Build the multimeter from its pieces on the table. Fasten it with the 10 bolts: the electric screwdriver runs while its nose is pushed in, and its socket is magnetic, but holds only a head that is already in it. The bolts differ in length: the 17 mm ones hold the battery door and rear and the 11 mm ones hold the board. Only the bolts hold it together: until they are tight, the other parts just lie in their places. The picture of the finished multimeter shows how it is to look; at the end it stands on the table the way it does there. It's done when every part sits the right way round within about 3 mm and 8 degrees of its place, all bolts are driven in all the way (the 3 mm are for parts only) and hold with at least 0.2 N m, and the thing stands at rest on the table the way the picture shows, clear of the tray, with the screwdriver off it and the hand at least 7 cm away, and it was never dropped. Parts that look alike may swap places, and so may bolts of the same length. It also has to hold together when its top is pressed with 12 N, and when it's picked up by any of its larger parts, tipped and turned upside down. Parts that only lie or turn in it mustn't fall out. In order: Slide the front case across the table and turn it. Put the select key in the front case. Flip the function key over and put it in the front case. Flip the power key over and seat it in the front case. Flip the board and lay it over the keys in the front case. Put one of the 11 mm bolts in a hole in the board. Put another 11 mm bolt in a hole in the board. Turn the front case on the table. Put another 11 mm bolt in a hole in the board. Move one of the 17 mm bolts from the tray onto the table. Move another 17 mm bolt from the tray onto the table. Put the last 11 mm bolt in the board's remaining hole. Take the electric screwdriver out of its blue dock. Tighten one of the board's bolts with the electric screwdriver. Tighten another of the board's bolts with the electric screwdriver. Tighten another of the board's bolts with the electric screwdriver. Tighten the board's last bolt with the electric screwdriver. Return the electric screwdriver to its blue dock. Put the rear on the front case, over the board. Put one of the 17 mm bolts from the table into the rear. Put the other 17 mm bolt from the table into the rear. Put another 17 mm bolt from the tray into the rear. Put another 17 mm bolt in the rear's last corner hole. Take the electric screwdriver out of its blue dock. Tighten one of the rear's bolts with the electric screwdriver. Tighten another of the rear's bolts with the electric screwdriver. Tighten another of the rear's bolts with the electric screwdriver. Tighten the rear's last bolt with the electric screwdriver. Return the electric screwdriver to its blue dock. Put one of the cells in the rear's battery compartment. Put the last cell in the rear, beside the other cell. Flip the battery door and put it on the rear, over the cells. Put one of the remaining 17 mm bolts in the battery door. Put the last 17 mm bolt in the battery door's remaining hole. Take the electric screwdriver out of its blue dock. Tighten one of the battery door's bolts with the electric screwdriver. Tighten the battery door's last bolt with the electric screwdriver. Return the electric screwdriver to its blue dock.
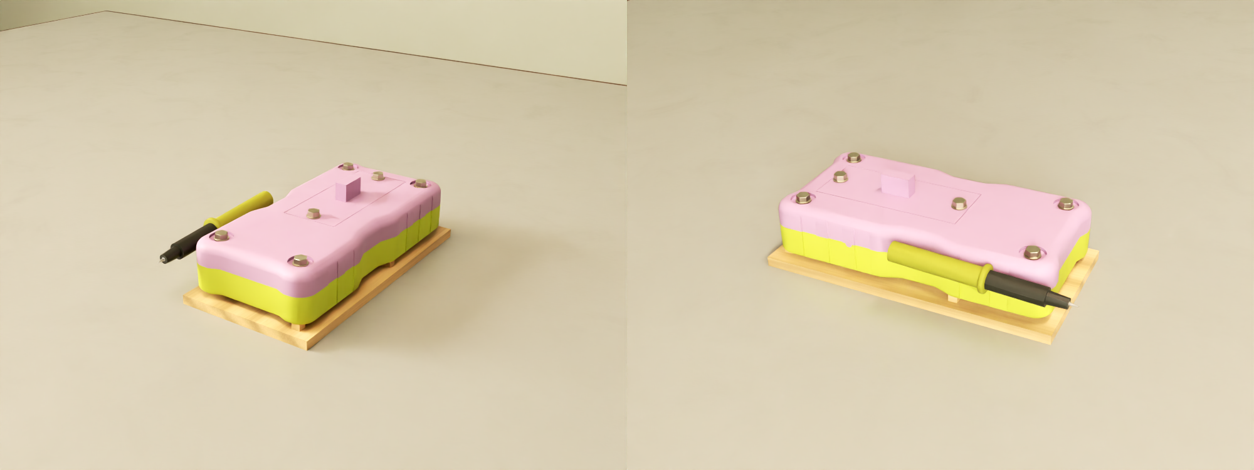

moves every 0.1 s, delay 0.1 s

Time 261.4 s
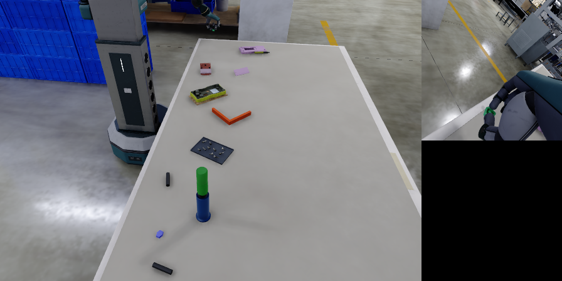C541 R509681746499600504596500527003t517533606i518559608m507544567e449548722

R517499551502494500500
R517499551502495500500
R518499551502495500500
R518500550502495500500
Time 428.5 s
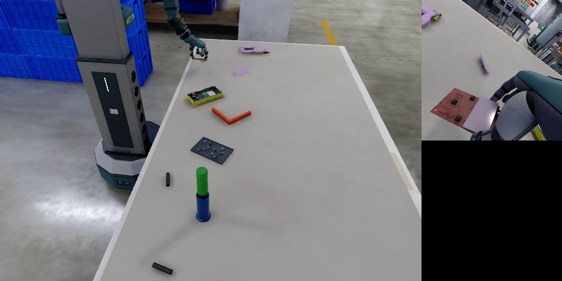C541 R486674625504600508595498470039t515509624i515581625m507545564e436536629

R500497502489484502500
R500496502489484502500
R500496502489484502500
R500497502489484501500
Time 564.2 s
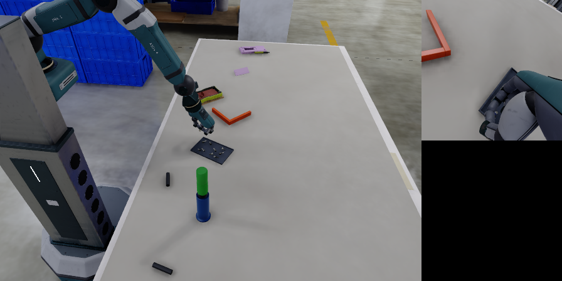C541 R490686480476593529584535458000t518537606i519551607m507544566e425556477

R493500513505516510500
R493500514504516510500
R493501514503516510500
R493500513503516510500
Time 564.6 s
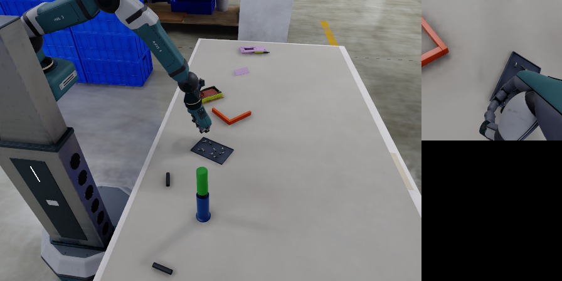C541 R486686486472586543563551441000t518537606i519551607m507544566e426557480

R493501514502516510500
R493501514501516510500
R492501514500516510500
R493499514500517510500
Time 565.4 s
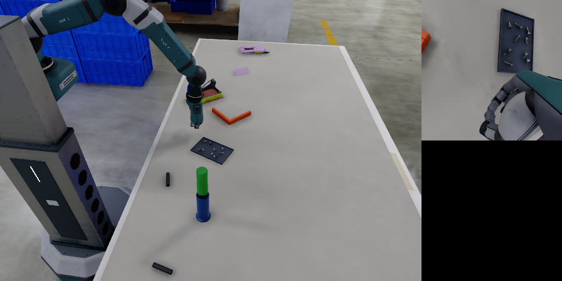C541 R481686498472577557517562424000t518537606i519551607m507544566e428561487

R492500514495515510500
R492500516494515510500
R492500516493515510500
R492499516492515510500
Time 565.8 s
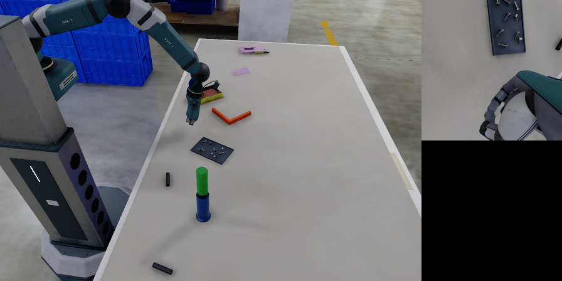C541 R478686504475577558490558419000t518537606i519551607m507544566e428565491

R492499515492514510500
R493499515491514510500
R492500515490514509500
R492500516489513509500
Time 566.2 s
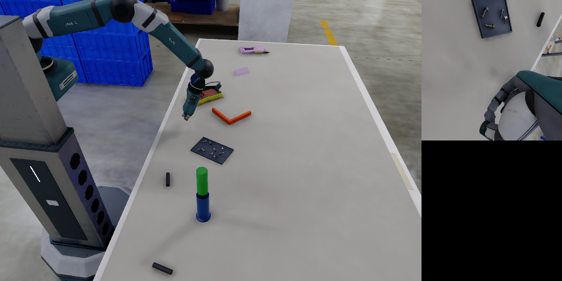C541 R474686512476581553462542418000t518537606i519551607m507544566e429570497

R492501515489512508500
R495508512491509506500
R497516507494505504500
R498515502497502502500
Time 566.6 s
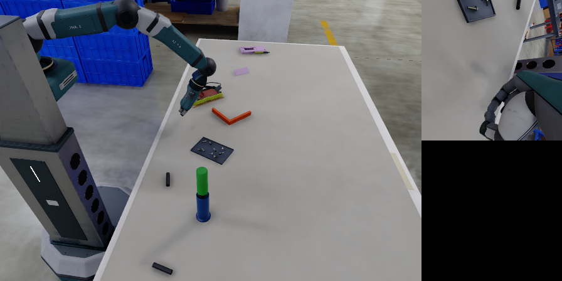C541 R471689517475586545446526420000t518537606i519551607m507544566e429577502

Rt499502499i500498500
R500501499500500500500
hold
Rt500503499
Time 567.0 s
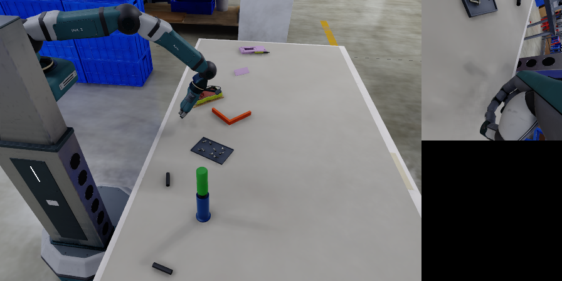C541 R471691517474586544445524420000t518537606i519551608m507544566e430582503

hold
R500501500i501497498
R500505500
R501508500m500500501
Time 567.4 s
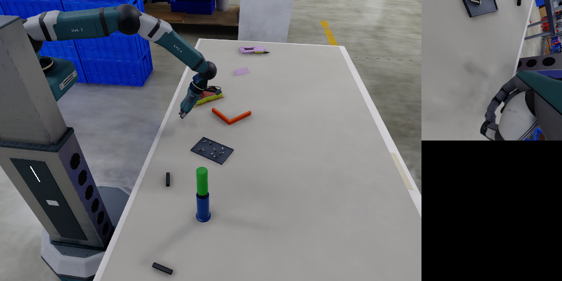C541 R471692517474586544445524420000t518538606i519552608m507544566e430582503

R501509500
R501508499
hold
R500501500
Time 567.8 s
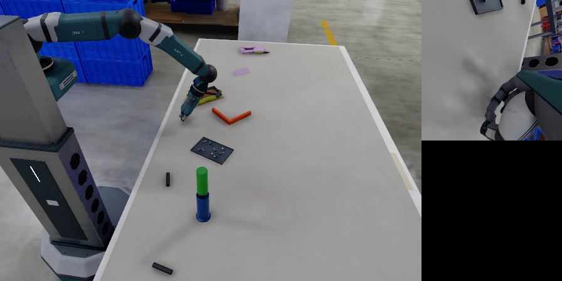C541 R471695517474586544445524420000t518538606i520551608m507544567e430586503

hold
hold
hold
R500501500
R500502500
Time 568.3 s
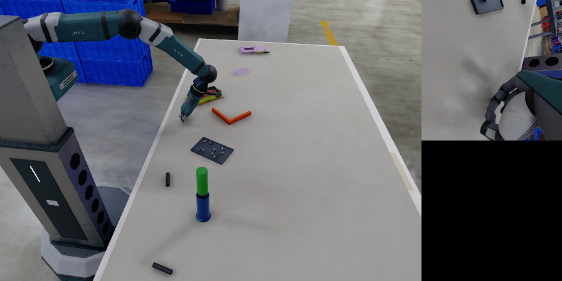C541 R471695517474586544445524420000t518538606i520551608m507544567e430586503

R500503500t501502499m500500501
R500504500
Ri500498498
hold
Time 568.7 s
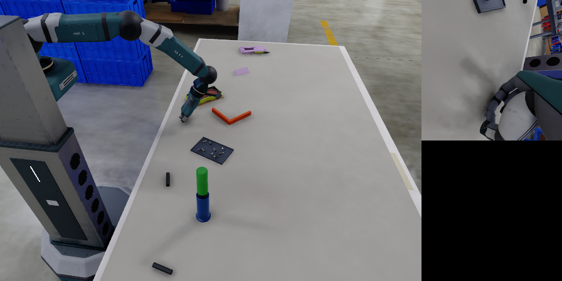C541 R471697517474586544445524420000t518538606i520551608m507544568e430587503

hold
Rm500500501
hold
Rt500501500i500498499
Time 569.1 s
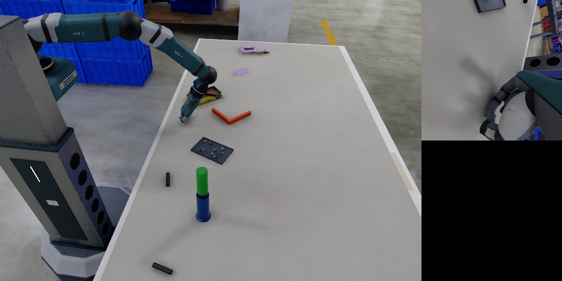C541 R471697517474586544445524420000t518538606i519552608m507544569e430588503

Ri500499500
Rt500499500i500501500m500500499
Rt500497500i500503500
Ri500503500
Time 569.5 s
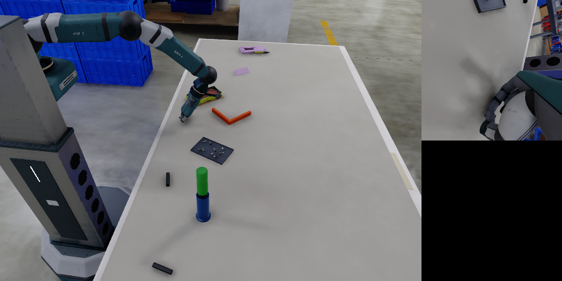C541 R471697517474586544445524420000t518537606i519552608m507544568e430587503

Rt500499500i499505500m500500502
Rt500499500i499506500
Rt500498500i499507500m500500504
Ri500504500m500499503
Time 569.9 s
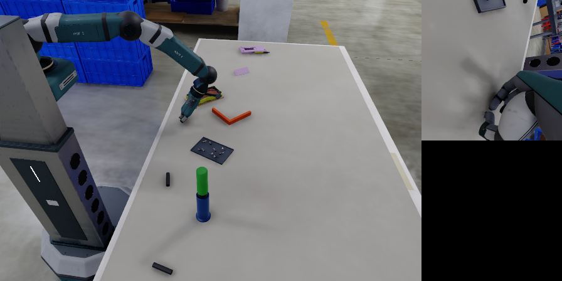C541 R471697517474586544445524420000t518535606i518557608m507543570e430587503

Ri500502500m500500502
Rt499497500i499504500m500500502
hold
R500499499t500498500i499504501
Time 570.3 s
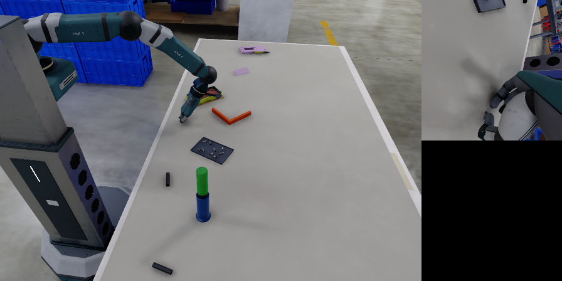C541 R471697518474586544445524420004t518533606i518561607m507543573e430587503

R499489499501499499500
R500476499502498499500
R501477498505494497500i500499500
R501490497509489496500
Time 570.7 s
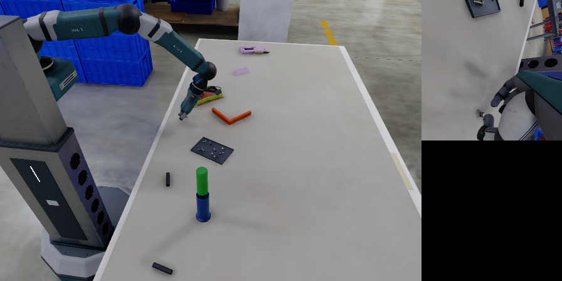C541 R471690517474585545447527420008t518531606i517565608m507543574e430582503

R502499496511486494500
R503501496510486494500i500499500
R502500497510485494500
R502500497509485493500
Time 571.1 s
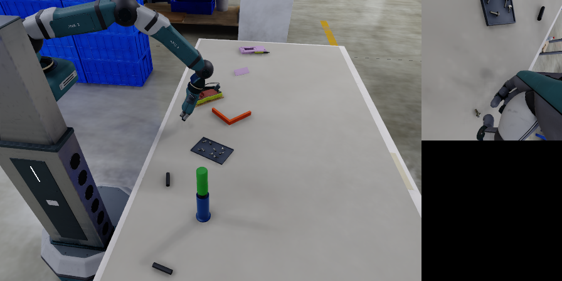C541 R472690516472581552466542416007t518531606i518564608m507543574e429574501

R502501497509485493500
R502501497508485493500
R502501497508484493500
R502500497507484492500
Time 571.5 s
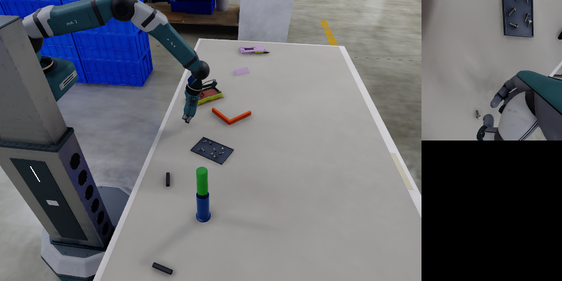C541 R473690515467577555489555417007t518531606i518563608m507543574e429569499

R502500497507484492500
R501500498506484493500
R502500498505484493500
R502501498505483492500
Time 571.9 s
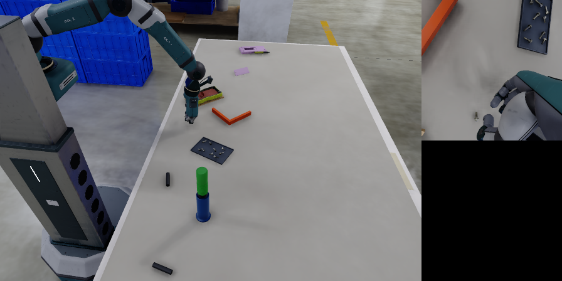C541 R473690514462576554515562423007t518531606i518563608m507543574e428565497

R502500497504483492500
R502500498504483492500
R502500498503484492500
R501500498503483492500
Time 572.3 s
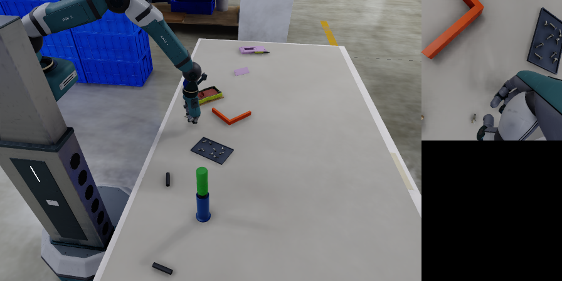C541 R474690512458577548540563434007t518531606i518563608m507543574e427562496

R501500498502483492500
R502500498502483492500
R502500498501483492500
R501500498500483492500
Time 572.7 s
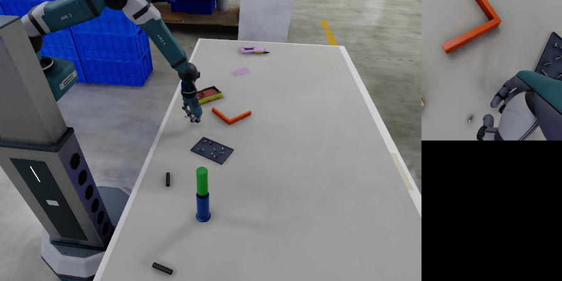C541 R475690511457581540562559448007t518531606i518563608m507543574e426559495

R501499498500484492500
R501499498500484492500
R501500498499483492500
R501500499499483492500
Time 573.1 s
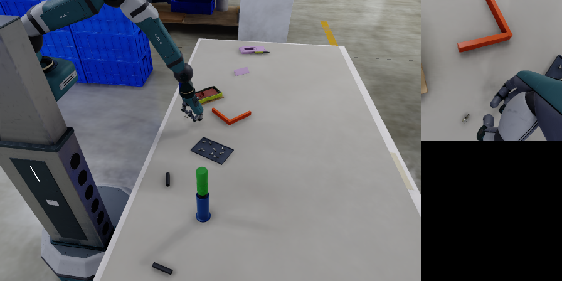C541 R475690510458586529579551465007t518531606i518563608m507543574e425557495

R501500499498483492500
R501500499498483491500
R500500499497483491500
R500500499497484492500
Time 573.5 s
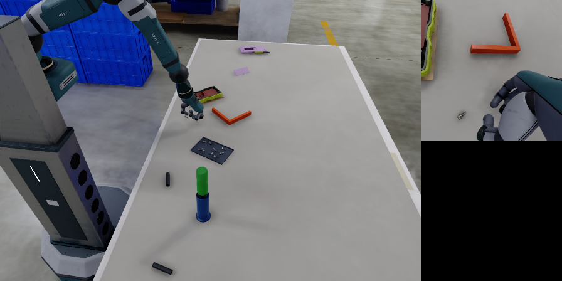C541 R476691509463592516591539485007t518531606i518563608m507543574e425555495

R500500499496484492500
R500500499496484491500
R500500499495484491500
R500500499495484492500
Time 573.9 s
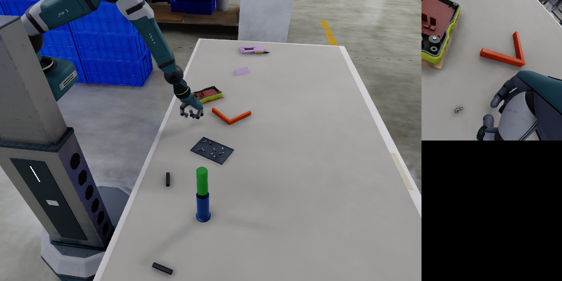C541 R476691508472596503596528505007t518531606i518563608m507543574e424554495

R500500499495484492500
R499500499494485491500
R499500499495486492500
R499500499495489494500
